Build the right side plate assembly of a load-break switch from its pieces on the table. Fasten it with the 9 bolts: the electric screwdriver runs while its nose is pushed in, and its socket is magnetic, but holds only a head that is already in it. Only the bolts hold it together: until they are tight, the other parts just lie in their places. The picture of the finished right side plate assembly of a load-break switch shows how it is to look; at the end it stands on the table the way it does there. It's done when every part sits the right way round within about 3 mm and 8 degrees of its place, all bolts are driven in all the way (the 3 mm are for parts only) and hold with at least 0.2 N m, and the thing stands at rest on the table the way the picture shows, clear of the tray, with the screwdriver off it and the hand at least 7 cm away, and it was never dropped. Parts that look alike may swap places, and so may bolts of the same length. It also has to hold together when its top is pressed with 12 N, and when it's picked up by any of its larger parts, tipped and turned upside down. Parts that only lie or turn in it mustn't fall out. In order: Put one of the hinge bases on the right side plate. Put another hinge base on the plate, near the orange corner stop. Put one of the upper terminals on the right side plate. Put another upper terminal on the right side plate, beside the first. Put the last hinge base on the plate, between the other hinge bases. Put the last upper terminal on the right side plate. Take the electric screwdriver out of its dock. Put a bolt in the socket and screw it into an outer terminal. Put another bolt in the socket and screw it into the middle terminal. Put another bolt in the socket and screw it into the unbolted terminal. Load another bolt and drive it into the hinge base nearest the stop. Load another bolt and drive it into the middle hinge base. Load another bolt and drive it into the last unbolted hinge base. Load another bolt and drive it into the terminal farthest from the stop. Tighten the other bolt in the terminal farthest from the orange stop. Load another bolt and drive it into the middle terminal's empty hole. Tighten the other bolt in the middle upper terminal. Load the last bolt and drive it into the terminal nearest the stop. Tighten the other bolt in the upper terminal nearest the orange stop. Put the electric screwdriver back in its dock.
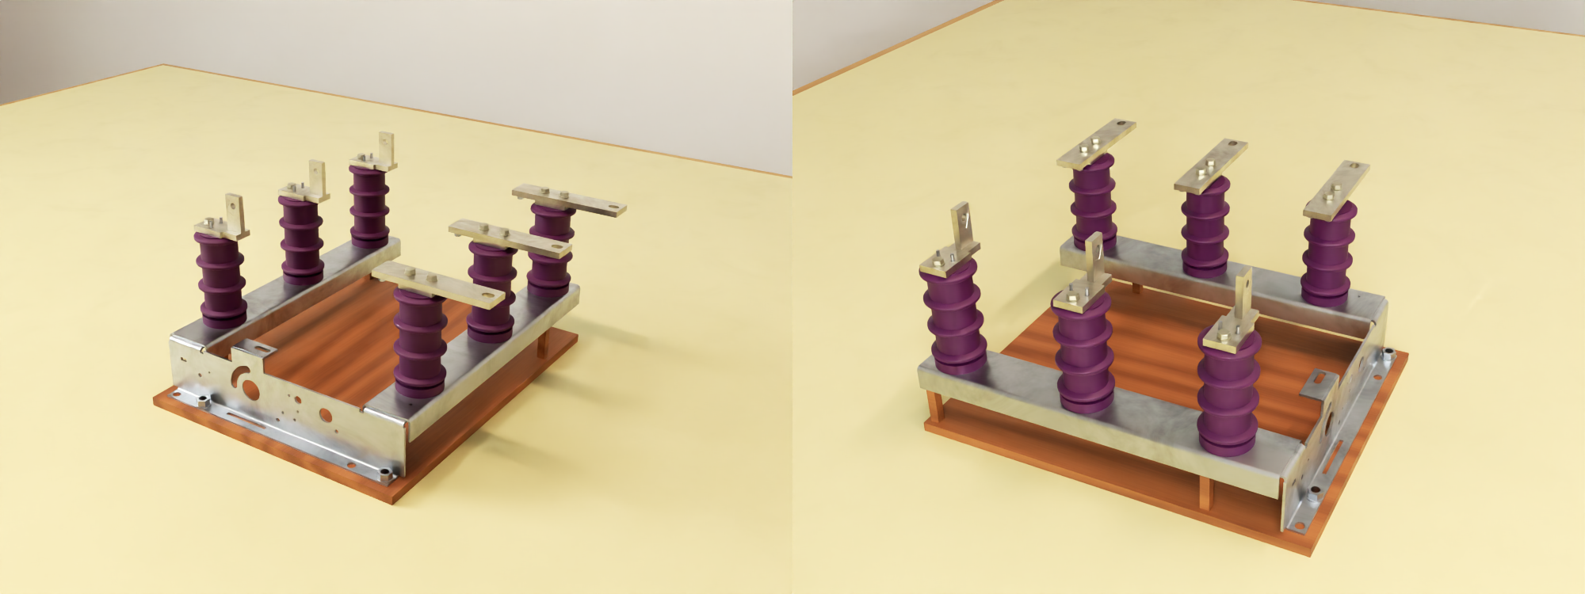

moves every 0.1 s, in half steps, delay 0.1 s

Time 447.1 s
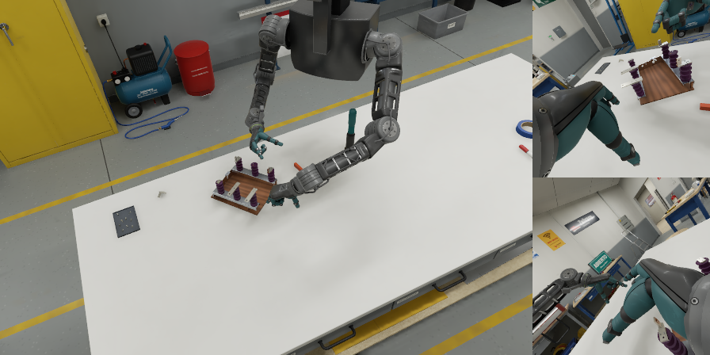C546 R481776555573517434434491425072t515488623i515606624m506544574r490540566e472772695 L492794499498600509598504480071t515512623i516397625m506457574r490460566e587745540

B500500544
B500500528
B500500512
hold
hold
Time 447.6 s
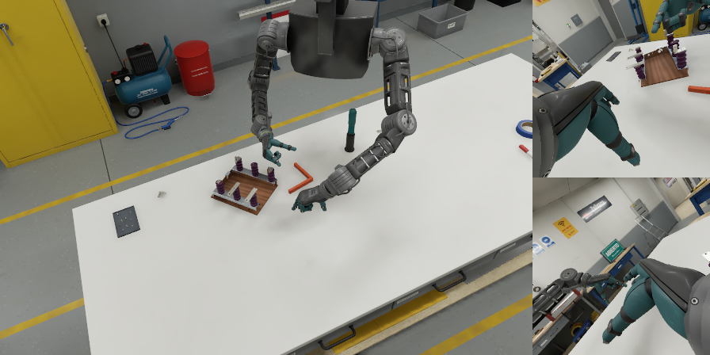C546 R494776547582517445446491417072t515488623i515606624m506544574r490540566e465772684 L513794492496600509600504495071t515512623i516397625m506457574r490460566e601745547

hold
hold
hold
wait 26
R496502501t500511502i500486502
R486504501504504499500t500514502i500483502
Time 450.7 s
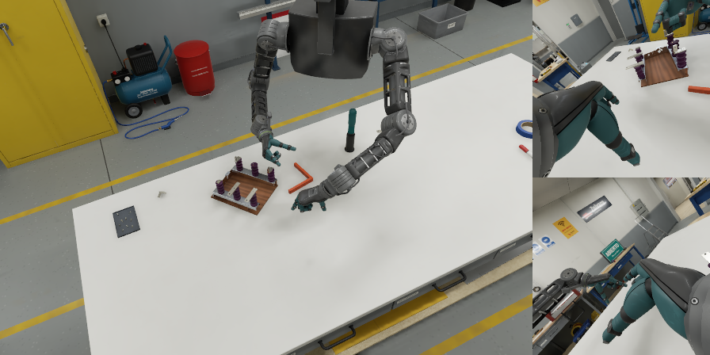C546 R494776547582518445446491417072t515488623i515606624m506544574r490540566e466772684 L513794493497600509600504494071t515512623i516396624m506457574r490460566e601745547

R470508503506510501500t500514501i500485501
R452512508511516501500i500489500
R434518510515522502500i500489500
R418522510519528502500t500503498i500489500
R410526512521530501500t500509500i500489500e553504506
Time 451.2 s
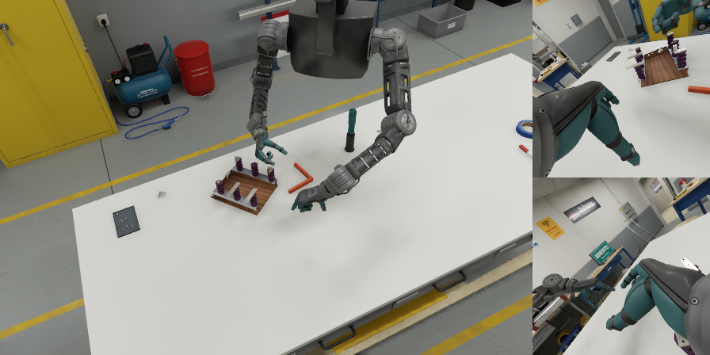C546 R483779548575523437436496423044t515504625i515583626m506544574r490540566e471772687 L512794493496600509600504494071t515512623i516396624m506457574r490460566e601745547

R408526512521530501500t500511500i500490500e526500504
R408526512521532501500t500511500i500494500e509500502
R408524510521532501500t500510500i500496500e503502495
R407524508521532503500t500510500e496504491
R405522507521532503500t500503499i500493498e488506484
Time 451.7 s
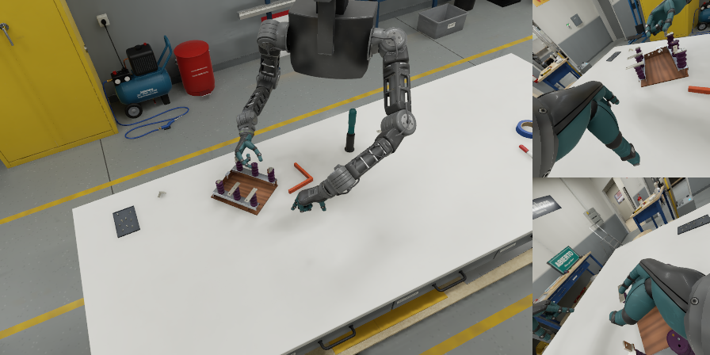C546 R458786551555537425417509444025t515517625i516570626m506544574r490540566e478772688 L513794493497600509600504494071t515512623i516396624m506457574r490460566e601745547

R405522507521530501500t501512497i502485496m500500497r500501498e487508481
R407522508521530501500t501516496i502482495r500500497e487510474
R407526508521532503500t501512497i501489497m500500497r500500497e498514466
R409526508521532503500t499494502i498513503m500500503r500500502e485512465
R409524508521532501500t499490503m500500502r500500503e478510462
